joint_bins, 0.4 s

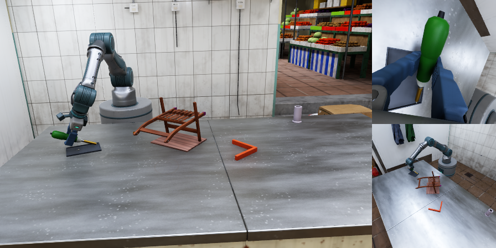R joints 4 50 75 -32 72 -97, 633 -165 52, -26 -48 -84, -90 -20 40, 25. Torso joints 54. Base. Camera 1924 324 534, -95 3 -32, 5 100 -3

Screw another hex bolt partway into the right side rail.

127 131 123 127 135 129 0 128 128 128 128
